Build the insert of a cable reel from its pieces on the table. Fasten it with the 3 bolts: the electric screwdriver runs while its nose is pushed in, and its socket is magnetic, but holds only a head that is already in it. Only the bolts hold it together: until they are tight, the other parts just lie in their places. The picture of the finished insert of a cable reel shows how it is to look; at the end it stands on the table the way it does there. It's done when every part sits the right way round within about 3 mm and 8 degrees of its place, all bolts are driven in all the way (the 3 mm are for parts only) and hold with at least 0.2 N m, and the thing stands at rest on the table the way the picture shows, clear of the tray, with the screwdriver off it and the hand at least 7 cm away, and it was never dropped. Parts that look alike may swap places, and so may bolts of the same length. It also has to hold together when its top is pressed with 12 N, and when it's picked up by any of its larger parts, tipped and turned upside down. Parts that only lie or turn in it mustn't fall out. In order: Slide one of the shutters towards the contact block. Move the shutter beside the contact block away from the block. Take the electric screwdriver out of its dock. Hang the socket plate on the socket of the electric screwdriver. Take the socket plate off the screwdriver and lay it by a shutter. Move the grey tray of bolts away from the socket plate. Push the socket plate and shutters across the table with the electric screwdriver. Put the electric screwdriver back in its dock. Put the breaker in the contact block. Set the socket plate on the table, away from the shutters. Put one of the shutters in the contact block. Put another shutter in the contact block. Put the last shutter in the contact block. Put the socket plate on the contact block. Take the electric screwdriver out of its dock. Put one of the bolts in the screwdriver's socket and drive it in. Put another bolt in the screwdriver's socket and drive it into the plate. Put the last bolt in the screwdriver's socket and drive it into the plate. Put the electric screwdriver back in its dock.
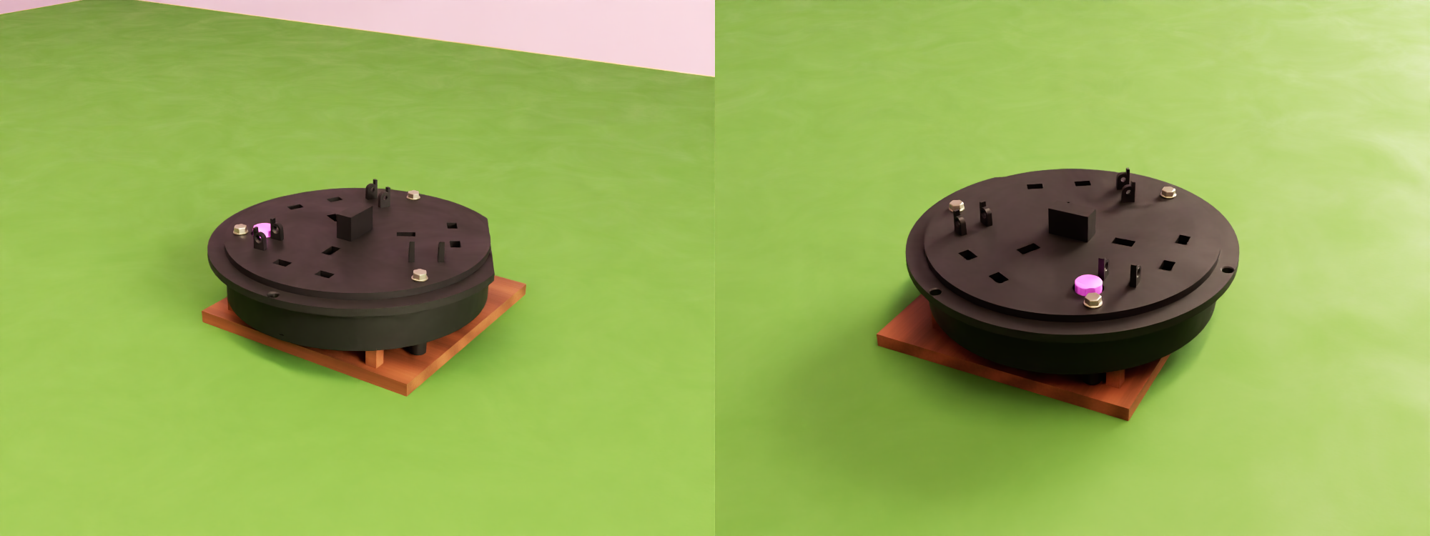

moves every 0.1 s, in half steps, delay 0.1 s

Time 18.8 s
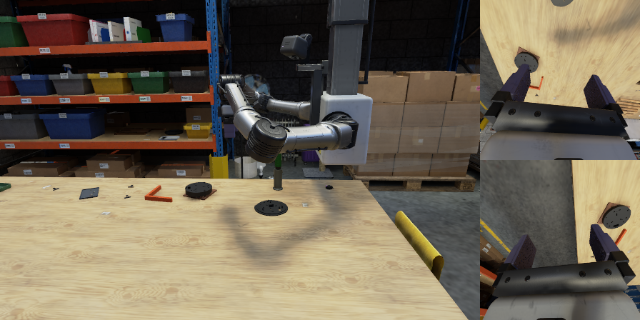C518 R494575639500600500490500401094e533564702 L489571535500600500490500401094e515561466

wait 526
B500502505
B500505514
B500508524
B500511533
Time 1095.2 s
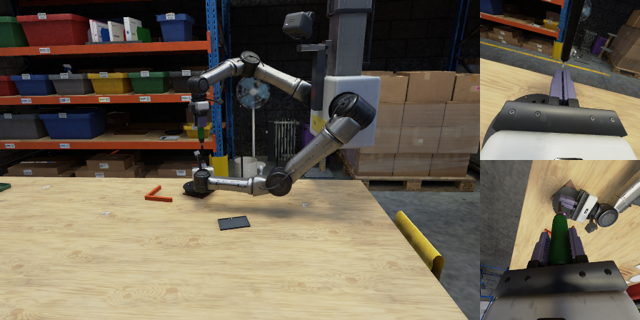C518 R453574594500600500554500416030e510508649 L453624596494500600600500506001e535618530

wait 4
L501500498
R500500500e497508505 L500502492
R500506500 L498504485496500501500
R500514500e492518508 L494506476492500500500
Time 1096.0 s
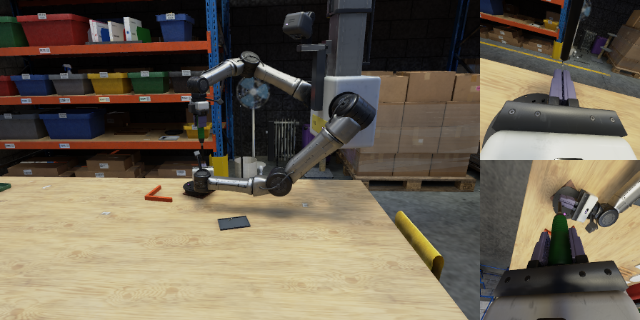C518 R453575594500600500554500416030e510509650 L453624594493500600600500507001e535618529

R498524499 L487508470482500499500
R500536500 L478514465469500498500
R500542500 L473516468463502498500
R498548499 L472520474463502498500
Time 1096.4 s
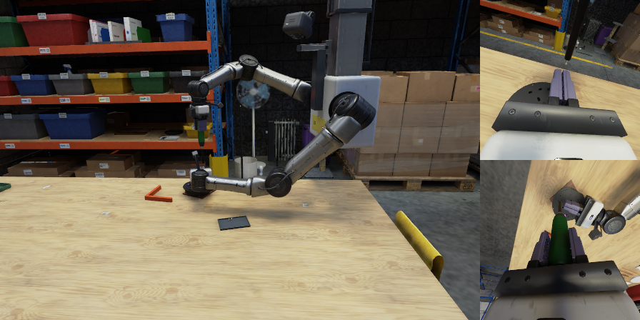C518 R453581594500600500554500416030e508514651 L450627588494517598600500506001e531615523

R496546499e486538505 L477518484471500499500
R498542499 L486516490482500499500
R500534500 L495512497
R500526500 L498504499498500499500
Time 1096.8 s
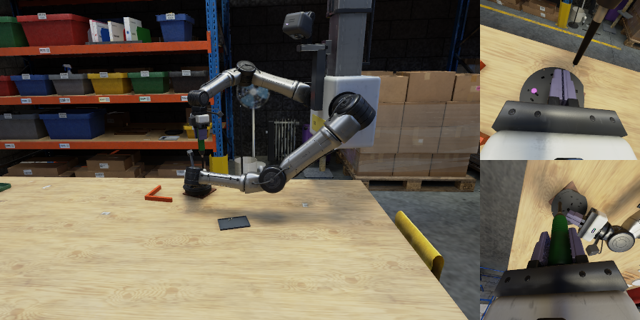C518 R452591594500600500554500416030e505521651 L446630585495534594600500505001e528611521

R500518500
R500508500
R500502500
hold
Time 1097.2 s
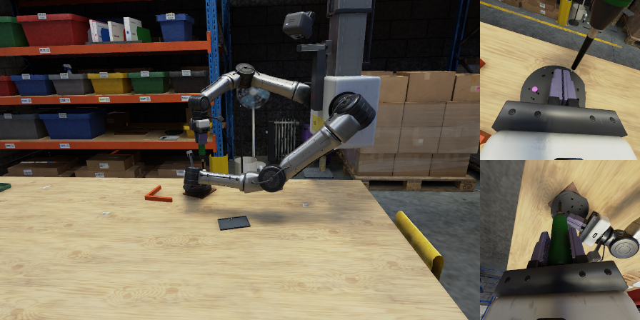C518 R452594594500600500554500416030e505522651 L446631585495534594600500506001e528611521

hold
hold
hold
hold
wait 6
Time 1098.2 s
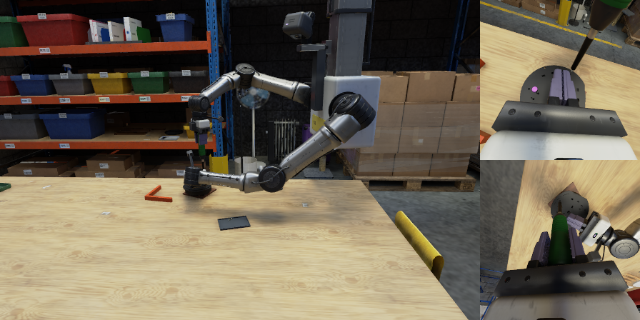C518 R452594594500600500554500416030e505522651 L446631585495534594600500506001e528611521

hold
hold
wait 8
R500500500 L498502499
R500502500 L498504499
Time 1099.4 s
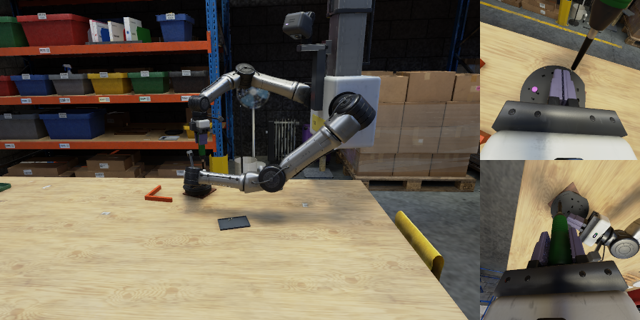C518 R452594594500600500554500416030e505522651 L446631585495534594600500506001e528611521

R500504500 L498508499
R498506499 L500512500
R500508500 L500514500
R500508500 L500514500
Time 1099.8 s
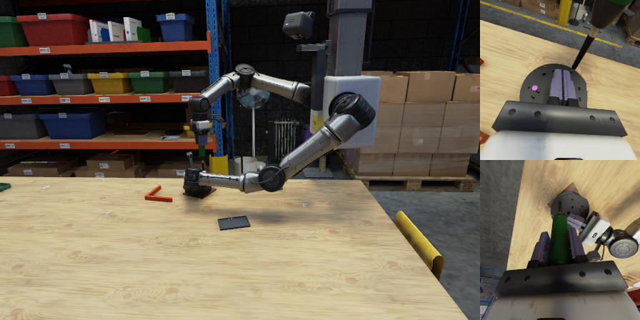C518 R452596594500600500554500416030e505523651 L446633585495534594600500506001e527611522

R500506500 L499512498
L501512498
R500500500 L502514499
hold
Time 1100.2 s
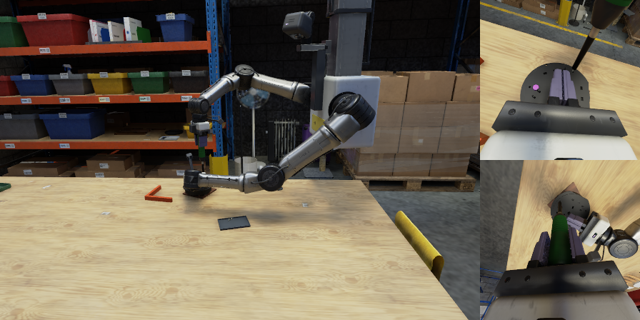C518 R452597594499600500554500416030e504524651 L445634585495533594600501506001e527610522

L504514499
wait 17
R504500499
hold
hold
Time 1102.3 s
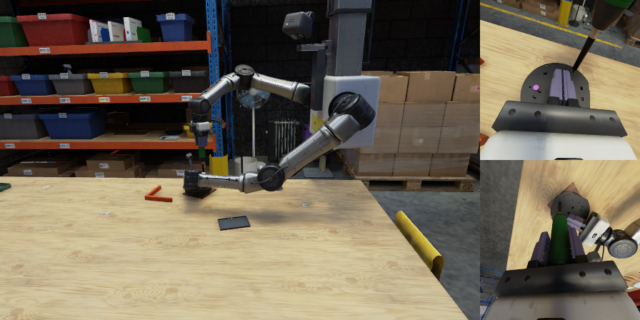C518 R452597594499600500554500416030e504524651 L445634585494533594600501506001e527610522

R502498501
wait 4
R502500501
R502504501
R502508501
R502508501
R502506499
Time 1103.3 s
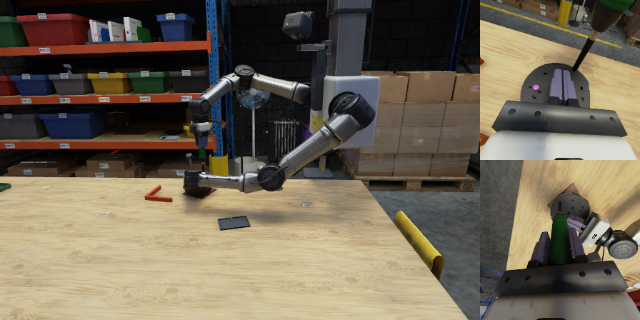C518 R452598594500600500554500416030e504524651 L445634585494533594600501506001e527610522

R502504499
hold
hold
hold
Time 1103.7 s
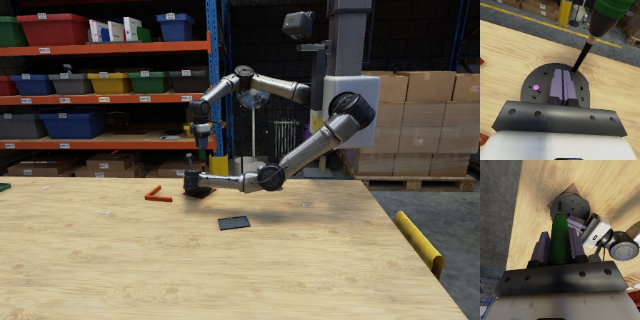C518 R453599594499600500554500416030e504525651 L445634585494533594600501506001e527610522

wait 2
R502500501
R502504501
R502510501
R500514500
hold
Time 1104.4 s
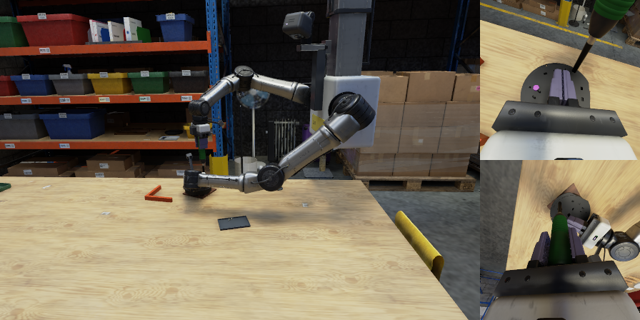C518 R452600594500600500554500416030e504525651 L445634585495533594600501506001e527610522

R502510499
R504510499
R504512501
R502512501
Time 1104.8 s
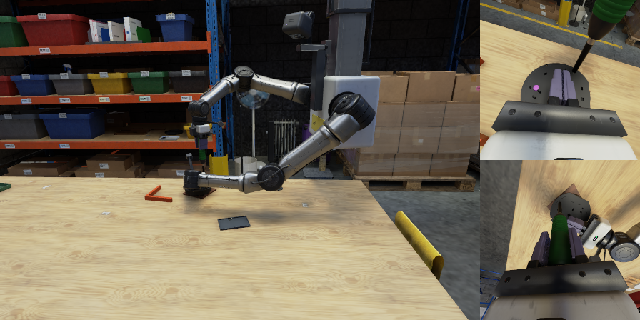C518 R452600594500600500554500416030e504526651 L445634585495533594600501506001e527610522

hold
hold
R504512499
hold
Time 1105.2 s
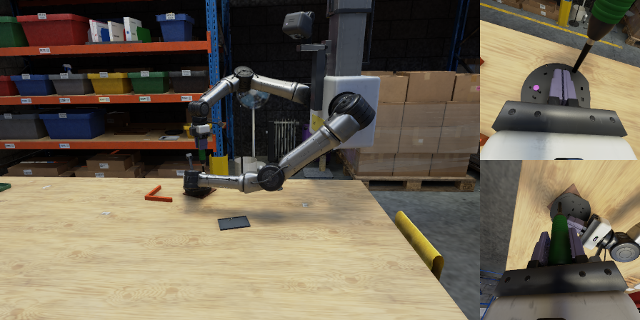C518 R452600594500600500554500416030e504526651 L445634585495533594600501506001e527610522

R502512501
R502512501
hold
hold
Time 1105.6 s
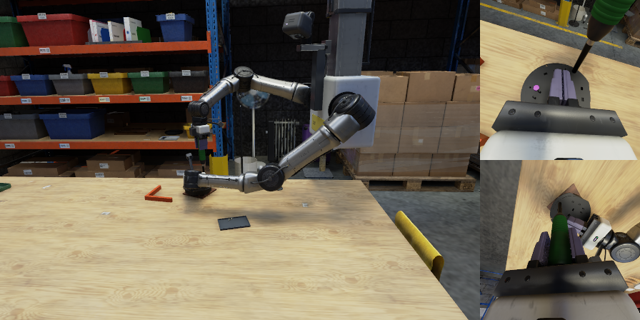C518 R452600594500600500554500416030e504526651 L445634585495533594600501506001e527610522

hold
R502514501
hold
hold
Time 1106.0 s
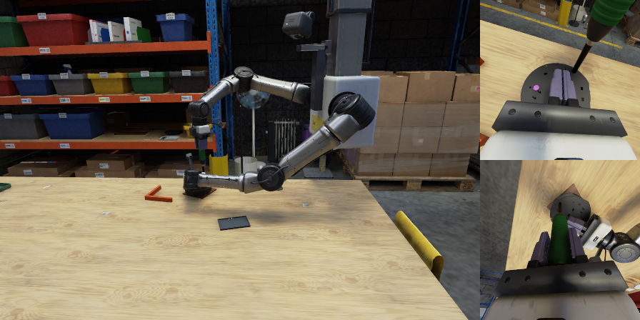C518 R452601594501600500554500416030e504526651 L445634585494533594600501506001e527610522

R504512499
hold
hold
R502512501
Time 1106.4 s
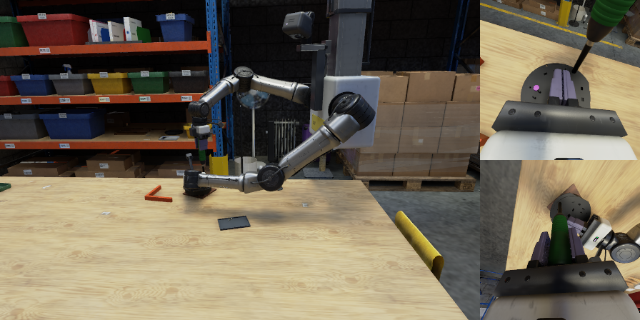C518 R452601594500600500554500416030e504526651 L445634585494533594600501506001e527610522

R502514501
hold
hold
hold
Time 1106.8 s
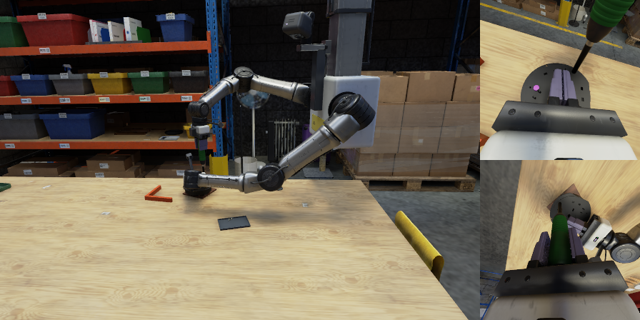C518 R452601594501600500554500416030e504526651 L445634585494533594600501506001e527610522

hold
hold
hold
hold
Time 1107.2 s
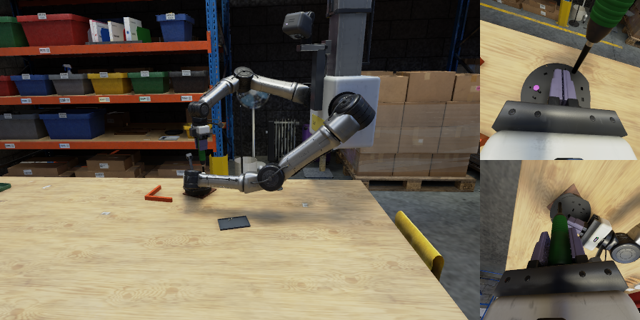C518 R452601594500600500554500416030e504526651 L445634585494533594600501506001e527610522

hold
hold
hold
R504514499
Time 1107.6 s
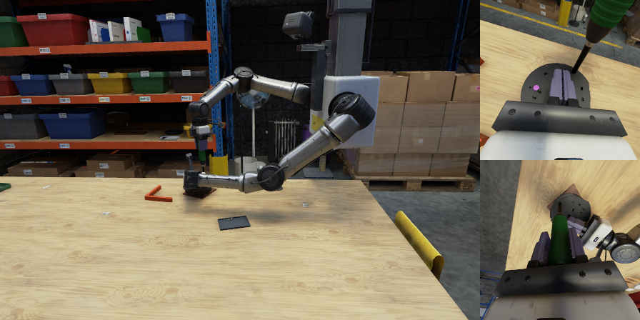C518 R452601594500600500554500416030e504526651 L445634585494533594600501506001e527610522

hold
R502512501
R502512501
hold
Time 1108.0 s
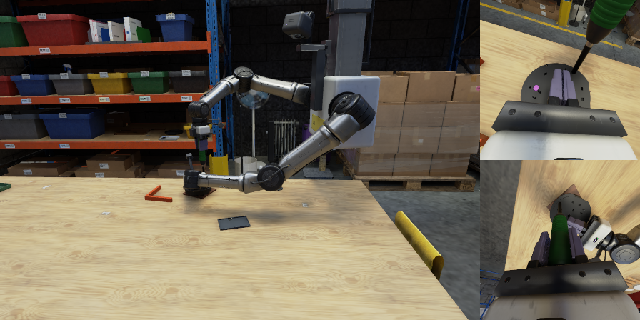C518 R452601594500600500554500416030e504527651 L445634585494533594600501506001e527610522

hold
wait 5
Re495786559
hold
hold
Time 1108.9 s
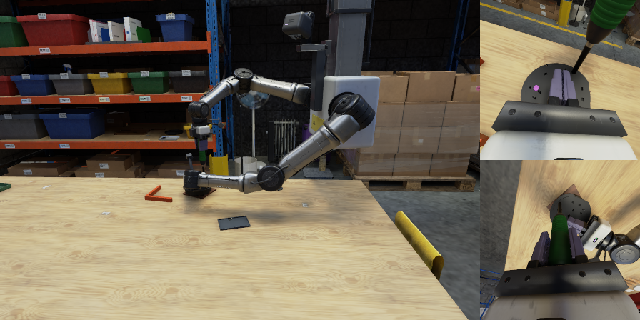C518 R453601591499600505559505419031e501541652 L444634585495533594600501505002e527613522

L512514493
hold
hold
hold
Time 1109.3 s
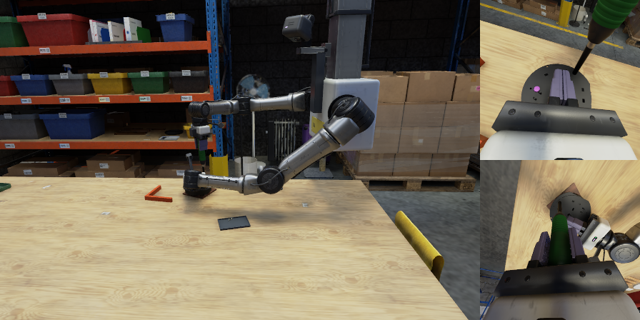C518 R452601594500600499554499416030e503562658 L445634585494533594600501506000e527613522

R506514500
R506514500
hold
hold
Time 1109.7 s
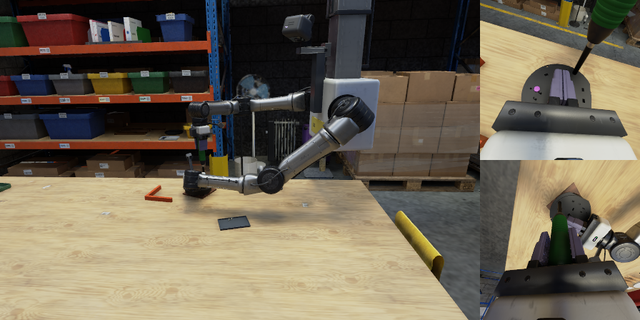C518 R452601594500600499554500416030e503562658 L445634585494533594600501506000e527613522

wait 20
R506510500
R504506499
R504500499
R504496499
R504490499
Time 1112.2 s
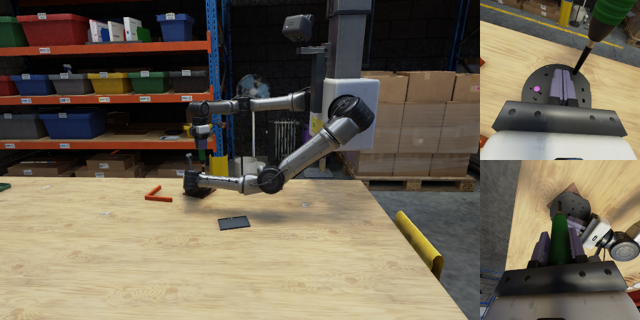C518 R452600594500600499554500416030e503562658 L445634585494533594600501506000e527613522

R504480499
R502466501
R502460501 L507512489
R504454501 L509508482
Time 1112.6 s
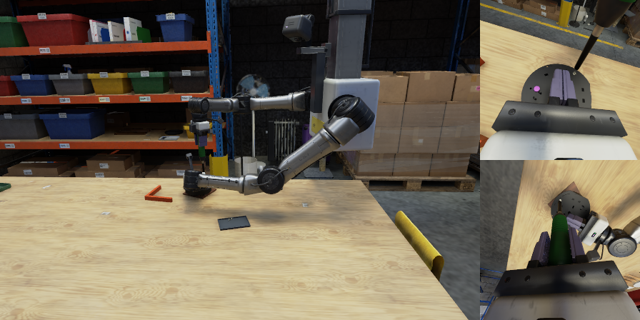C518 R452594594499600500554500416030e502558658 L445634585494533594600501506000e527613522

R505448497 L510504470494500498500
R502444492 L513502460492500498507
R492448492 L515500450486502498500
R482454491 L520498439477502500500
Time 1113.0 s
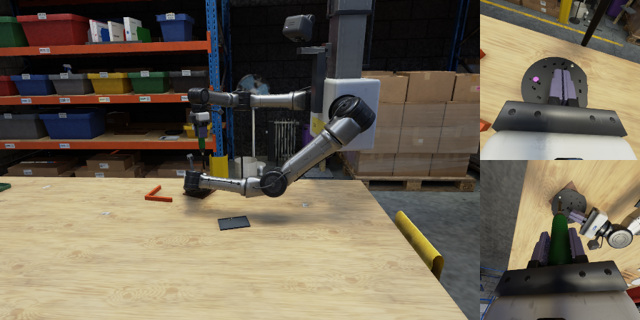C518 R452583593500600500554500416030e502553656 L448634578495538592600500506001e529616516

R476468483 L523500444475502502500
R473480478 L526506451475502500500
R470486480499500502500 L525508455475502500500
R464484480 L527508447471504499500
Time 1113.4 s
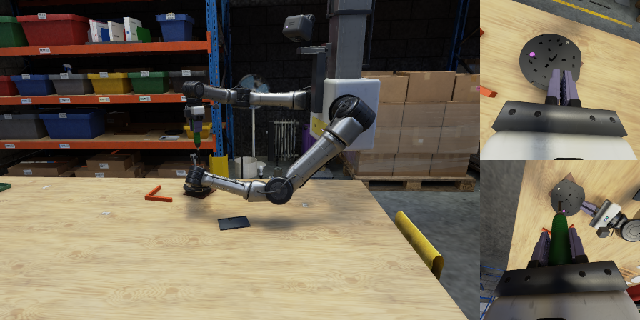C518 R446578590500600500554500416030e500549649 L453634566495554584600502504006e533619506

R449482468 L538512427461504500500
R439484459499498502500 L550516408450504501500
R450490462 L555516395444506500500
R467492477499500502500 L556514393442506499500
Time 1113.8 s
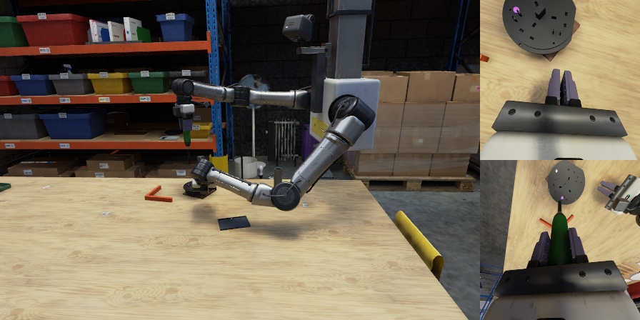C518 R435575582499600499555500417030e499545632 L462637548497579561600503500006e537619491

R482494491 L555512397442504499500
L556512401444504500500
L554512400442506499500e521476429
L549512401444506500500e517468430
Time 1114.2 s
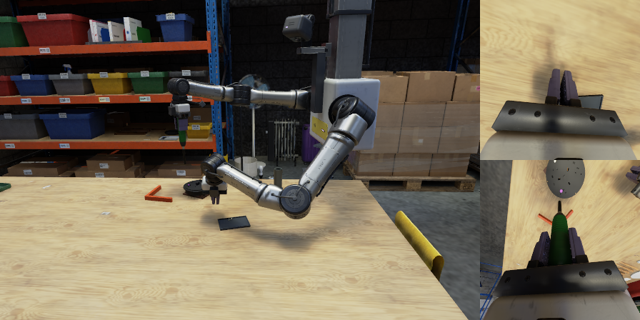C518 R433575581498600499555500416030e499544628 L474640526498597523600503496006e542615475

L546512407449504499500e515460429
R498498499 L540514420457504499500
L531518438467502499500
L521522462478502498500e512490478
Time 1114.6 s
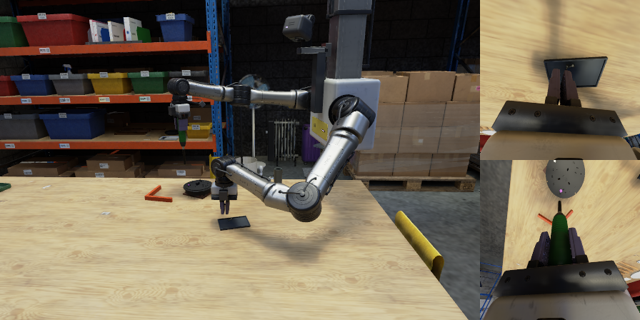C518 R433575581498600499555500416030e499544628 L483643509498600491600501493006e546610463

L509520482488502499500
L502516494
L500510500
L502506501
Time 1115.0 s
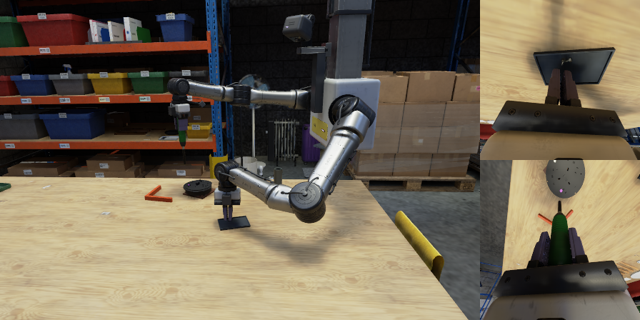C518 R433575581498600499555500416030e499544628 L484646507499599486600500492006e547609462

hold
hold
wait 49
L499502502500498500500
L499506502
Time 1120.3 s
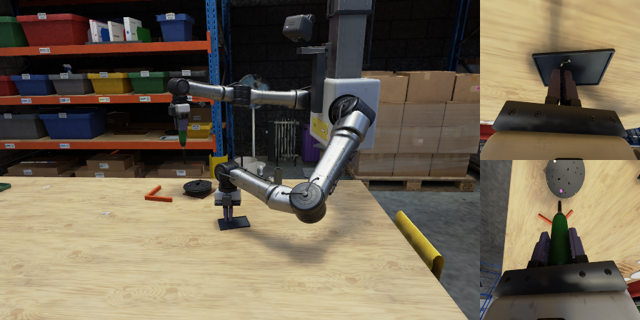C518 R433575581498600499555500416030e499544628 L484647507499599486600500493006e548609462

L500510500500498500500
L500512500
L500512500500498500500
L498510499
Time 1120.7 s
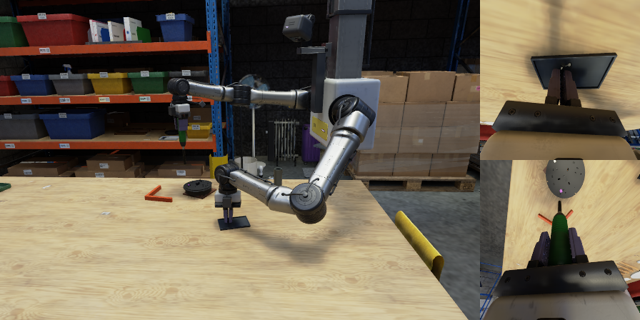C518 R433575581498600499555500416030e499544628 L484649507499599486600500494006e548610463

L498508499
hold
L500502500
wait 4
L500502500500500500497
hold
hold
L500502500500500500507
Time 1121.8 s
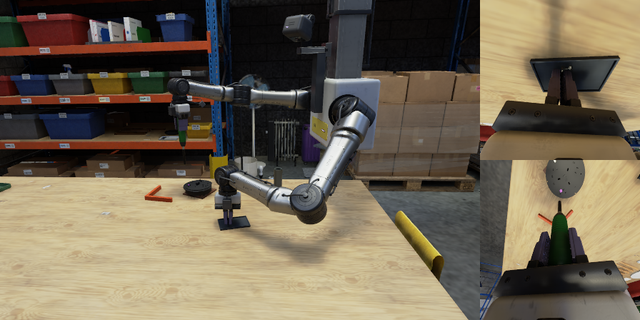C518 R433575581498600499555500416030e499544628 L484650507499599486600500494006e548611463

L500502500500500500507
L500502500500500500507
hold
hold
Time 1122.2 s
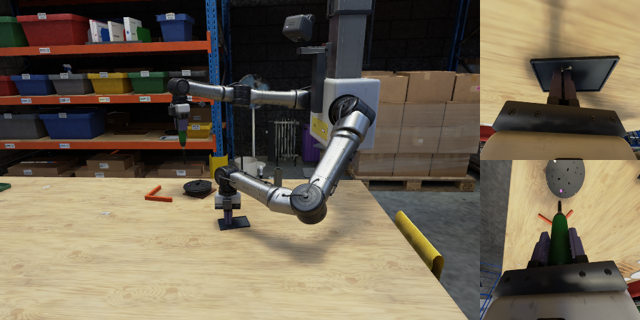C518 R433575581498600499555500416030e499544628 L484650507499599486600500494002e548611463

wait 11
L498502499
L496502499
L494502498
L493502496
L493500494
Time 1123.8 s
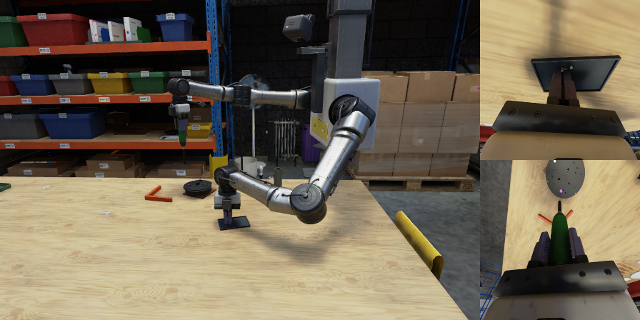C518 R433575581498600499555500416030e499544628 L484650507499599486600500494003e548610463

L494500492
L494500490
L494500490
L496500491
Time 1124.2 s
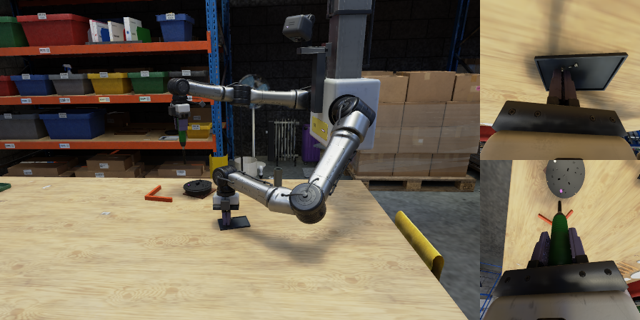C518 R433575581498600499555500416030e499544628 L482650505499599486600500494003e548610462

L498500493498500499514
L501500498498500499507
hold
hold
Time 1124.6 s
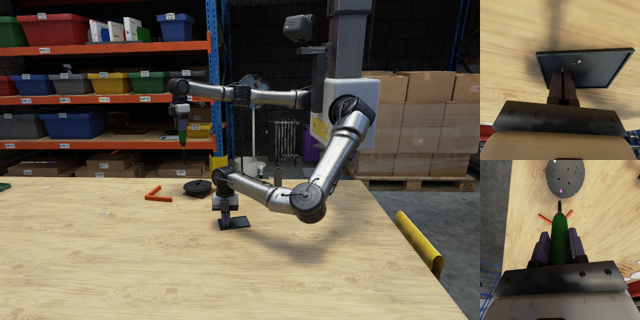C518 R433575581498600499555500416030e499544628 L482650504499599486600500494003e548610462

hold
hold
hold
hold
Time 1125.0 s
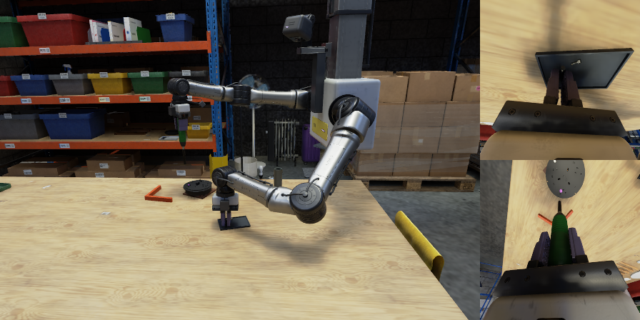C518 R433575581498600499555500416030e499544628 L482650504499599486600500494009e548610462

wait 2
L500496500
L499492502
L498488501
L498488501
L499488502
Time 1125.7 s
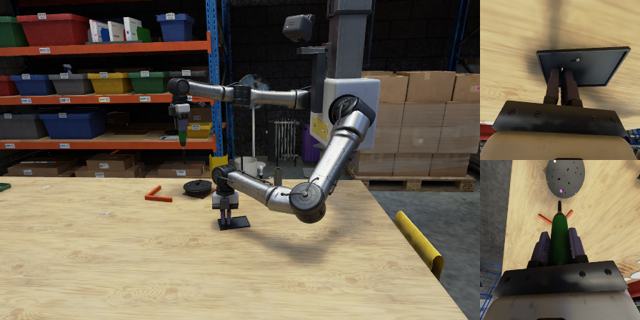C518 R433575581498600499555500416030e499544628 L482648504499599486600500494009e547609462

L499490502
L499494502
hold
hold
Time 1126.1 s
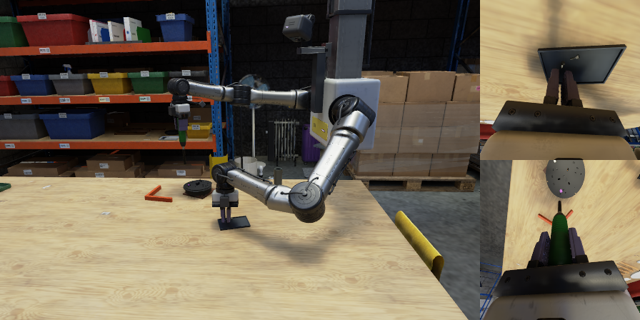C518 R433575581498600499555500416030e499544628 L482647505499599485600500494009e547609462

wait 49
L498504501
L499508502500498500500
L502512501
L502512501
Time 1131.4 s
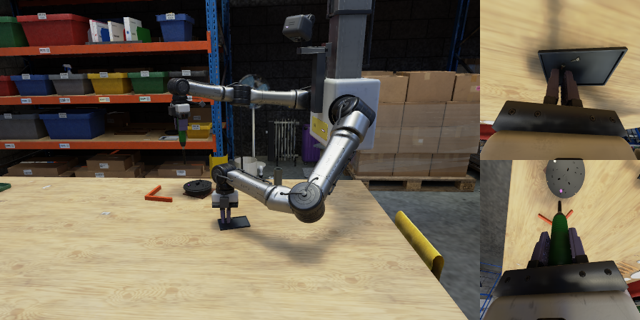C518 R433575581498600499555500416030e499544628 L482648505499599486600500495009e547610463

L500512500500498500500
L500510500
L500506500
hold
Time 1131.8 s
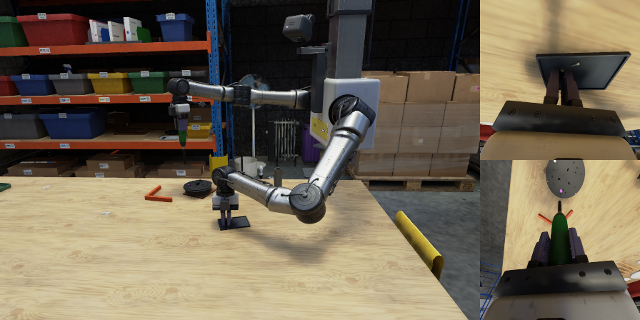C518 R433575581498600499555500416030e499544628 L482650505499599486600500496009e548610463

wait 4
L500502500500500500497
hold
hold
hold
L500502500500500500497
hold
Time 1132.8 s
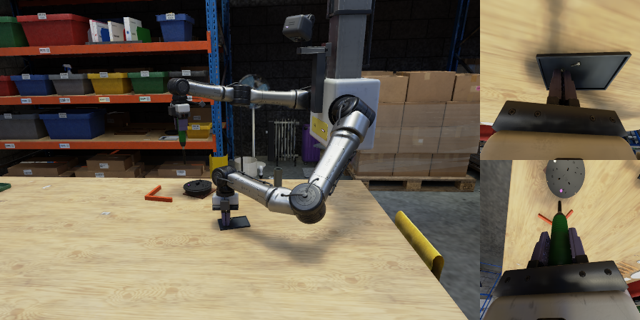C518 R433575581498600499555500416030e499544628 L482650505499599486600500496002e548610463

hold
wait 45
L500496500
L499488502
L494478507504500501500
